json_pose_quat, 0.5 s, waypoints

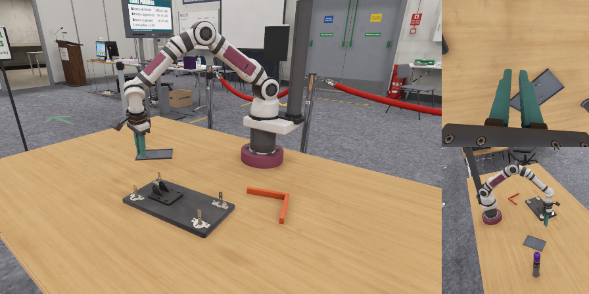R 362 -298 836, -15 -23 -96, -4 -97 23, 11. Camera 907 503 1232, -73 -57 -38, -62 79 0
{"arm": {"position": [0.362, -0.298, 0.836], "rotation": [0.116, 0.990, -0.030, -0.070], "gripper": 0.011}}

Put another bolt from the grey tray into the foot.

{"arm": {"position": [0.320, -0.350, 0.826], "rotation": [0.044, 0.954, -0.297, -0.009]}}
